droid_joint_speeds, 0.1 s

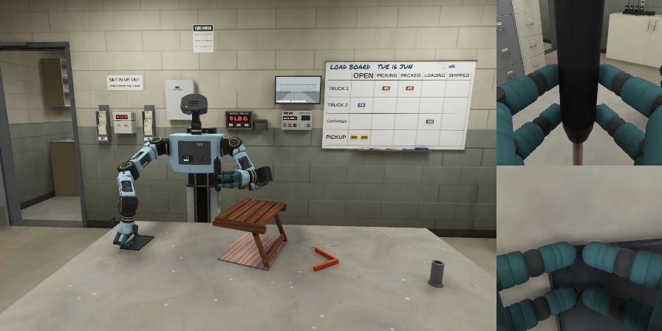R joints 64 22 -81 52 64 -81 -137, 571 -227 1, -4 -16 -99, -98 20 0, 3, tips 19 -10 109, 19 10 109, -19 10 109, -19 -10 109. L joints 42 27 0 69 103 -70 24, 657 231 350, 52 -85 0, -85 -52 0, 21, tips 19 19 130, 19 -18 130, -19 -19 130, -19 19 130. Torso joints 690. Base. Camera 1825 425 625, -98 -6 -18, -6 100 0

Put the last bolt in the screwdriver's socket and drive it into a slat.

[-0.02, 0.06, 0.00, 0.13, -0.01, -0.02, 0.07, 0.97, 0.000, 0.000, 0.000, 0.000, 0.000, 0.000, 0.000, 0.000, 0.000, 0.000, 0.000, 0.000, 0.00, 0.00, 0.00, 0.00, 0.00, 0.00, 0.00, 0.94, 0.000, 0.000, 0.000, 0.000, 0.000, 0.000, 0.000, 0.000, 0.000, 0.000, 0.000, 0.000, 0.000, 0.000, 0.000, 0.00]
